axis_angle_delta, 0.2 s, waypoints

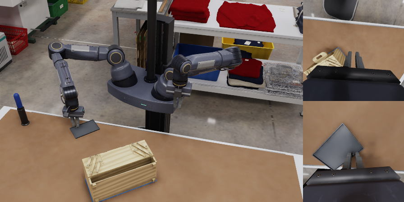R 449 -239 24, 0 0 -100, 42 -91 0, 13. L 344 332 313, 0 -1 -100, -26 97 -1, 11. Base. Camera 1376 706 1186, -71 -35 -62, -46 89 2

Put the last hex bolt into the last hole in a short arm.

right position: 0.0 0.0 -0.2; rotation: 0.31 -0.80 -0.50 0.1
left position: 0.0 0.0 0.0; rotation: 0.54 0.84 -0.04 0.1
base: 0.0 0.0 0.0
